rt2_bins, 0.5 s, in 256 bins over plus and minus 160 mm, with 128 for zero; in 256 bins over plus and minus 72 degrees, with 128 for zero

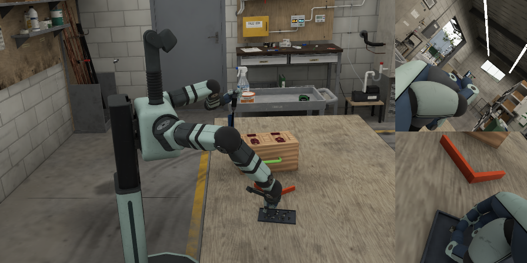R 429 -315 12, -21 21 -96, 71 71 0, 0, tips 15 34 90, 16 45 91, 5 38 53, -8 36 47. L 595 418 320, 64 -73 23, -72 -68 -15, 0, tips 32 -52 87, 17 -31 67, 5 -29 64, -7 -24 59. Base. Camera -135 -1635 892, 20 92 -34, 97 -23 -5

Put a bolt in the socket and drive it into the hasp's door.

0 131 133 143 131 132 124 255 128 128 128 128 128 128 128 128 128 128 128 128 127 118 141 128 128 128 255 128 128 128 128 128 128 128 128 128 128 128 128 128 128 128
